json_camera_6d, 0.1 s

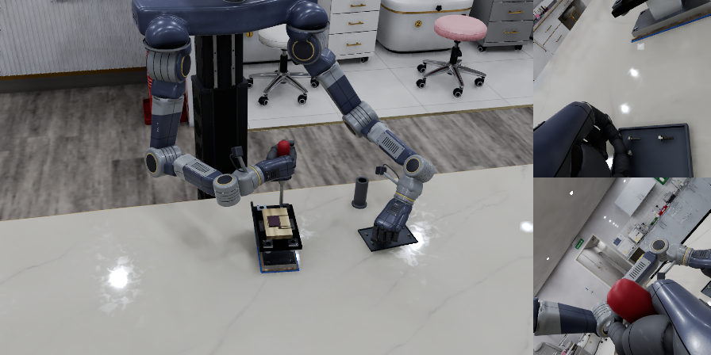R 62 -90 1718, 29 -60 75, 95 11 -28, 0, tips 35 63 103, 19 35 71, 5 36 68, -9 32 63, -22 31 60. L 330 187 1747, -4 84 54, 66 -39 64, 0, tips 18 -40 106, 20 -52 108, 6 -45 63, -10 -41 57, -22 -42 52. Base. Camera 1149, 2 -82 -57
{"right": {"position": [0.062, -0.090, 1.718], "rotation": [-0.090, -0.794, -0.602, 0.954, 0.105, -0.281], "gripper": 0.000, "thumb": [0.035, 0.063, 0.103], "index": [0.019, 0.035, 0.071], "middle": [0.005, 0.036, 0.068], "ring": [-0.009, 0.032, 0.063], "little": [-0.022, 0.031, 0.060]}, "left": {"position": [0.330, 0.187, 1.747], "rotation": [-0.750, -0.387, 0.537, 0.661, -0.385, 0.644], "gripper": 0.000, "thumb": [0.018, -0.040, 0.106], "index": [0.020, -0.052, 0.108], "middle": [0.006, -0.045, 0.063], "ring": [-0.010, -0.041, 0.057], "little": [-0.022, -0.042, 0.052]}, "base": [0.000, 0.000, 0.000]}

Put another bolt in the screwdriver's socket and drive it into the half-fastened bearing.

{"right": {"position": [0.061, -0.087, 1.719], "rotation": [-0.082, -0.776, -0.625, 0.953, 0.122, -0.277], "gripper": 0.000, "thumb": [0.034, 0.065, 0.102], "index": [0.022, 0.045, 0.056], "middle": [0.005, 0.045, 0.056], "ring": [-0.010, 0.043, 0.054], "little": [-0.021, 0.039, 0.048]}, "left": {"position": [0.329, 0.184, 1.744], "rotation": [-0.755, -0.385, 0.531, 0.654, -0.388, 0.649], "gripper": 0.000, "thumb": [0.018, -0.044, 0.104], "index": [0.020, -0.048, 0.105], "middle": [0.006, -0.045, 0.064], "ring": [-0.010, -0.042, 0.056], "little": [-0.021, -0.041, 0.052]}, "base": [0.000, 0.000, 0.000]}
